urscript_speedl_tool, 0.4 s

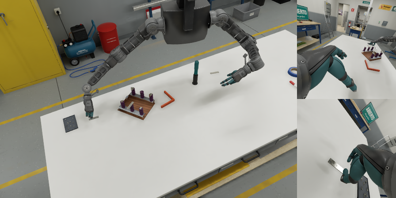R -558 1305 1124, -23 97 -11, 31 -4 -95, 15, tips 18 26 106, 17 69 108, 6 44 74, -10 40 66. L 453 1073 1194, -61 71 36, 56 6 83, 96, tips 15 11 123, 24 -104 125, 6 -105 125, -10 -40 66. Base. Camera 1340, -6 71 70, 100 8 0

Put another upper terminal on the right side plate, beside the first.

speedl(in_tool([0.008, -0.002, 0.007, 0.00, 0.00, 0.00]), a=5) # right
rq_move(216) # right
set_thumb([0.000, 0.000, 0.000]) # right
set_index([0.000, 0.000, 0.000]) # right
set_middle([0.000, 0.000, 0.000]) # right
set_ring([0.000, 0.000, 0.000]) # right
speedl(in_tool([0.000, 0.000, 0.000, 0.00, 0.00, 0.00]), a=5) # left
rq_move(0) # left
set_thumb([0.000, 0.000, 0.000]) # left
set_index([0.000, 0.000, 0.000]) # left
set_middle([0.000, 0.000, 0.000]) # left
set_ring([0.000, 0.000, 0.000]) # left
set_base([0.000, 0.000, 0.000])
